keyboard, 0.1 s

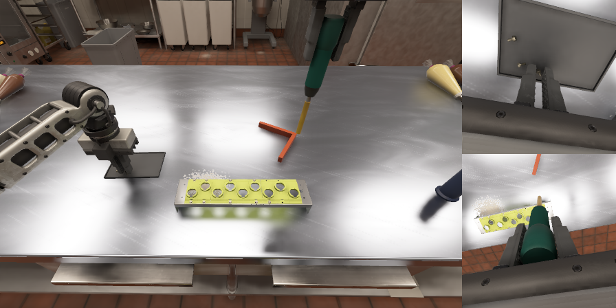R 153 121 363, -1 100 2, 100 1 0, 34. L -290 420 366, 0 100 0, 100 0 1, 10. Base. Head 0 45. Camera 442, 0 71 71, 100 0 0

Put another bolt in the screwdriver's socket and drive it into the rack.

R> x10 L> f2
